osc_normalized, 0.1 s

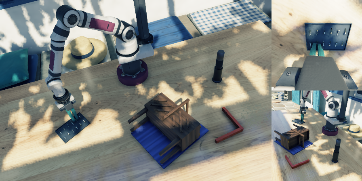R 196 -342 16, 6 3 -100, 41 -91 0, 6. Camera 971 -83 947, -67 5 -74, 24 96 -14

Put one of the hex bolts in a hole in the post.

[0.002, 0.006, 0.031, 0.000, 0.000, 0.000, 0.99]
